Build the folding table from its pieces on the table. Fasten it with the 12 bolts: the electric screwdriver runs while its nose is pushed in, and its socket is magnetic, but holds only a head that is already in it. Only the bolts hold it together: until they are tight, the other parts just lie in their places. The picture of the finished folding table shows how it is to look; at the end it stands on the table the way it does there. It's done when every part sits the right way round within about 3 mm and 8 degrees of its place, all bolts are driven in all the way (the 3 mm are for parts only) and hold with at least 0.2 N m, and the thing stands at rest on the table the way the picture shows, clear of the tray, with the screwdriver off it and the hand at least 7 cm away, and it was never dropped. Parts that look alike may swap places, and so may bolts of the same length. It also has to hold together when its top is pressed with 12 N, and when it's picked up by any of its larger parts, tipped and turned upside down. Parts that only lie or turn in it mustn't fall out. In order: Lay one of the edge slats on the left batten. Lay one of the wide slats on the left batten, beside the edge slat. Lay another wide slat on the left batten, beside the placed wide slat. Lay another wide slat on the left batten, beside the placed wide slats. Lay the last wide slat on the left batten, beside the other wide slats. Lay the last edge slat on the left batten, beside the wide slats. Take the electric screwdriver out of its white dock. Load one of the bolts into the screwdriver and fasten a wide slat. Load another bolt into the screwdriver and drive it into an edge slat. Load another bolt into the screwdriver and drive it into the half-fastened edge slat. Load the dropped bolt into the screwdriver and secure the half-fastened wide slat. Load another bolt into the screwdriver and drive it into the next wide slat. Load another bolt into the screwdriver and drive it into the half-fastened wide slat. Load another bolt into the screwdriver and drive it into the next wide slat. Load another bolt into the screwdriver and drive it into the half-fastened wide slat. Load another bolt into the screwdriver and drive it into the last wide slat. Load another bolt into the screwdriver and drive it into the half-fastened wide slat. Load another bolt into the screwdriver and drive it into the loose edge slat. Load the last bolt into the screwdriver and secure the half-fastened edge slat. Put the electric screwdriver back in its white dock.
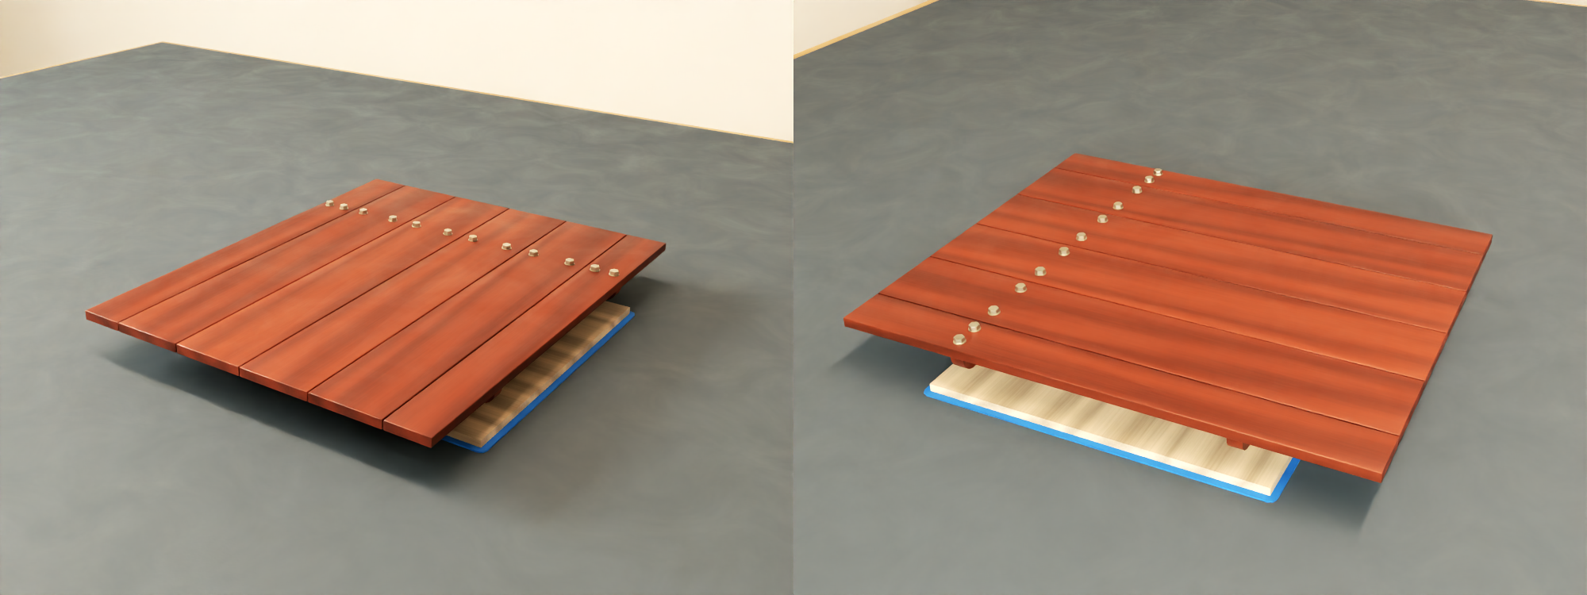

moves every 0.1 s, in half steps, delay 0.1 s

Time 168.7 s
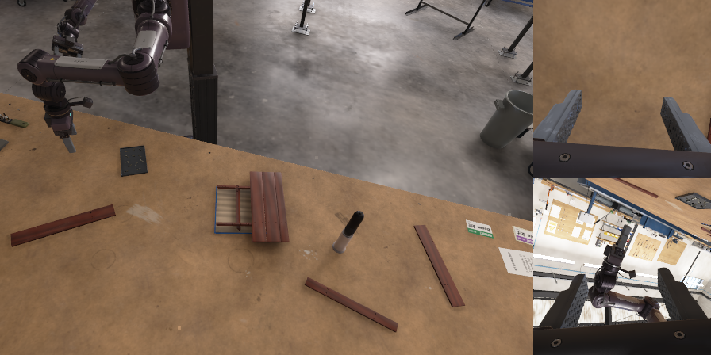C551 R326717556529510405583547530068e348666678 L365725454500600499530499405078e437643446

hold
L500498496
L501496484499498503500
L499492465498498505500
L495488438497496508500
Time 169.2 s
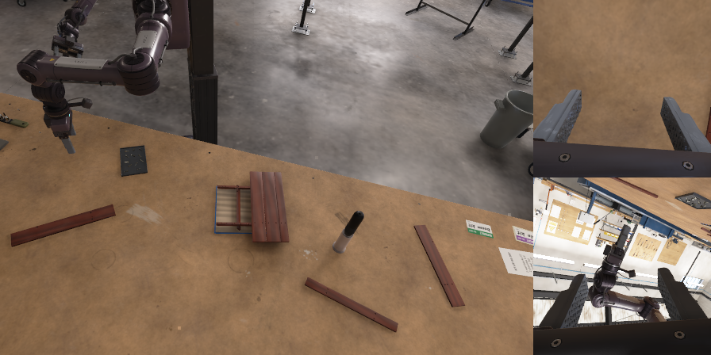C551 R326717556529510405583547530068e348666678 L365724451499600498530499405078e438642446

L494486417495494509500
L493486406494492511500
L492486402494492511500
L493482400494492511500
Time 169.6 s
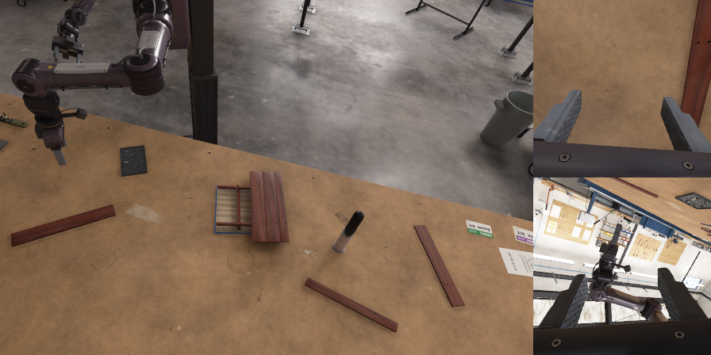C551 R326717556529510405583547530068e348666678 L363721429491599495536498407078e441642447

L493480400495492513500
L495480401495494513500
L497482404494494511500
L494480412494494511500
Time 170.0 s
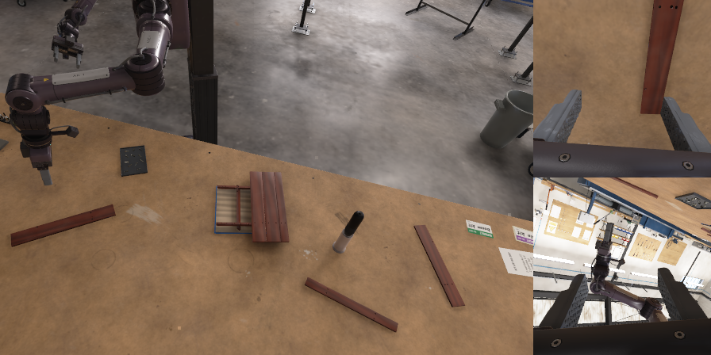C551 R327717556529510405583547530068e348666678 L362718406482598491541499409078e440642447

L495482427495494509500
L497486451496496506500
L499492474498498505500
L501496493
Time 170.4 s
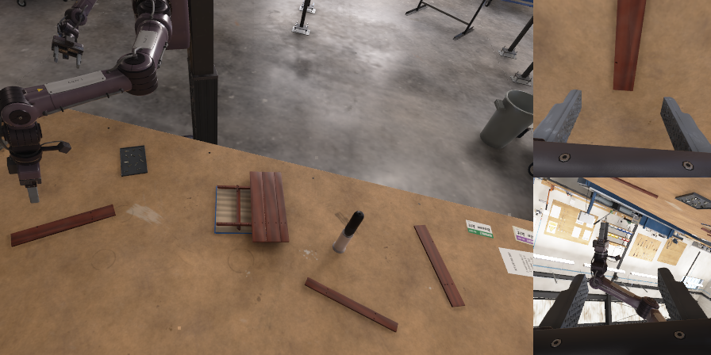C551 R326717556529510405583547530068e348666678 L361715394477597489544500410078e436642446

L503496501
hold
hold
hold
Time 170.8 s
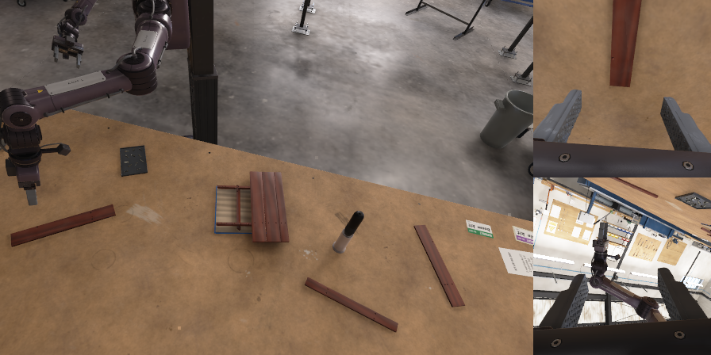C551 R326717556529510405583547530068e348666678 L361715393477597489544500410078e436642446

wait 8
L502502504499500498492
L504514505501500497500
L507534506502500495500
L511558506505498491500e469504499
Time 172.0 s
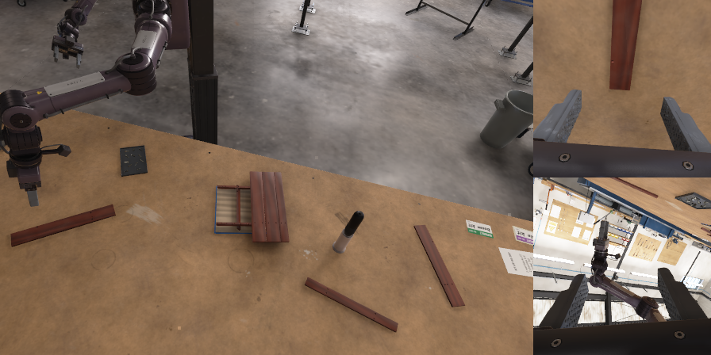C551 R327717556529510405583547530068e348666678 L362719394479597489544500410070e435643446

L516578506505498487500
L514592507507500486500
L513598509508500483500
L513596509506500484500
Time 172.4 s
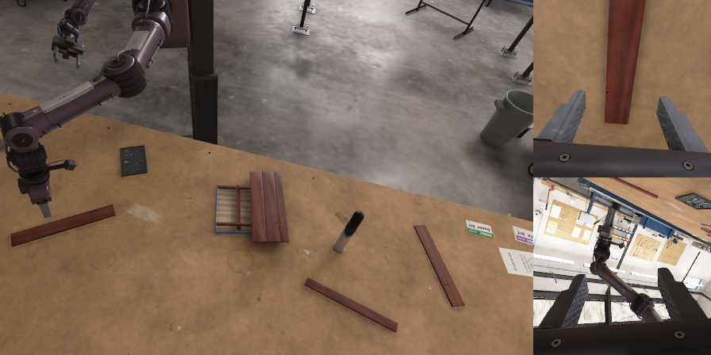C551 R327717556529510405583547530068e347666677 L364739395490599495544500410070e423647447

L513592509507500486500
L513582509506500489500e422548526
L511568508503500492500
L506544504500500496500
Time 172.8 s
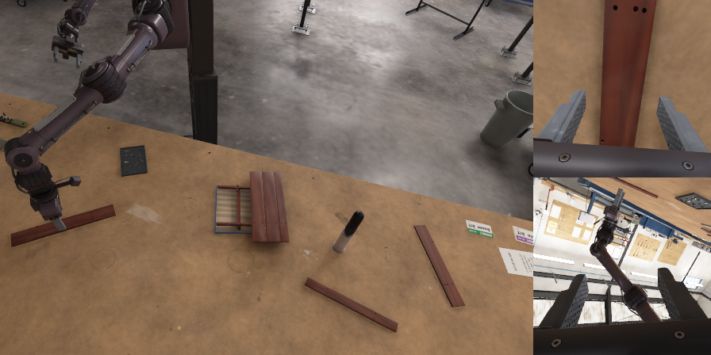C551 R326718556529510405583547530068e348666678 L367759396500600499544500410070e408658452

L504526505
L503516505
L503510505
L504506503
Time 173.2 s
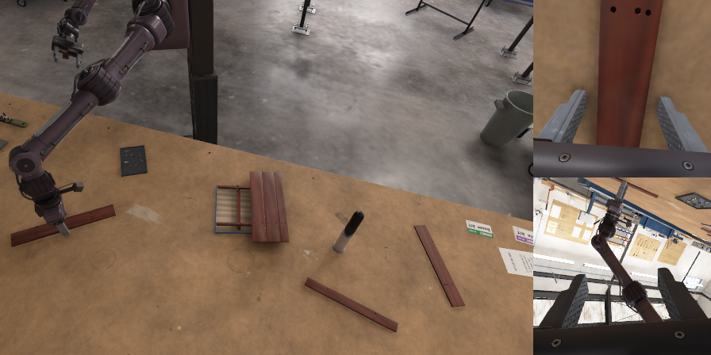C551 R327717556529510405583547530068e348666678 L367764396500600499544499410070e404662455

L502504504
L502500504
L502502504
hold
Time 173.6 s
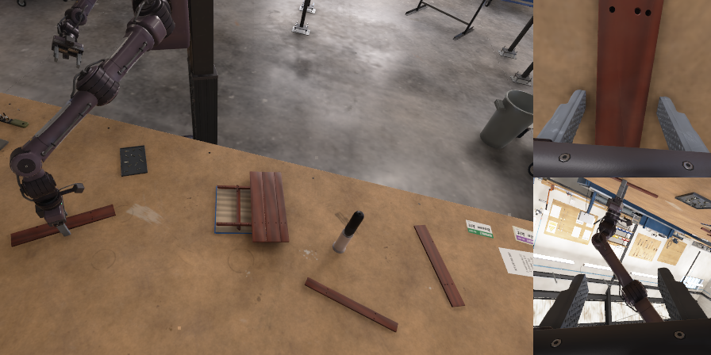C551 R327717556529510405583547530068e348666678 L367764396500600500544500410070e402663456

hold
hold
L502502504499500498471
hold
hold
